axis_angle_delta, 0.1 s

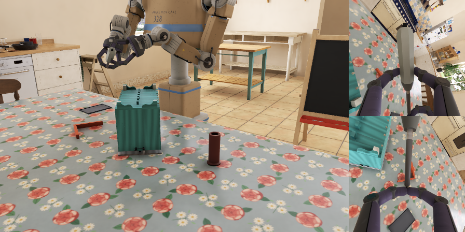R 454 -67 265, 54 13 -83, 71 -60 37, 0, tips 0 -7 129, 0 7 130. L 516 55 334, 87 -38 -32, 9 -52 85, 23, tips 0 21 145, 0 -19 146. Base. Camera 1268 1015 494, -72 -61 -33, -64 77 -1

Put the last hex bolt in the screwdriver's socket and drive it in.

right position: 0.0 0.0 0.0; thumb: 0.0 0.4 -0.3; index: 0.0 -0.7 -0.4
left position: -0.1 -0.3 0.0; gripper: 0.8; thumb: 0.0 -2.5 -1.1; index: 0.0 3.9 -2.2
